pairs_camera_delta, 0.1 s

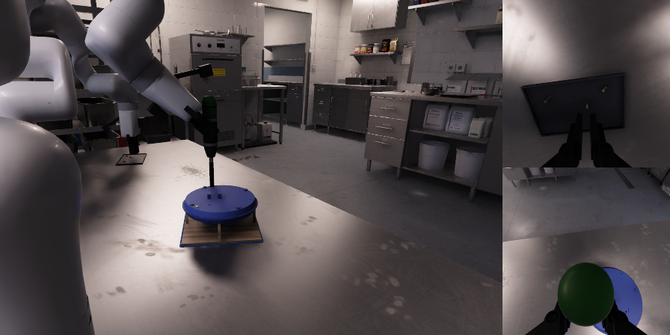R -107 -93 700, 64 58 51, 42 29 -86, 33. L -471 -81 1221, 1 95 30, -7 -30 95, 10. Camera 343, 1 -95 -30

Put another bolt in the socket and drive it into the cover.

R: position x=+0 y=+0 z=+0 rotation rx=-0.5 ry=+0.1 rz=+0.0 grip=-33 | L: position x=+0 y=+0 z=-1 rotation rx=+0.0 ry=+0.2 rz=+0.0
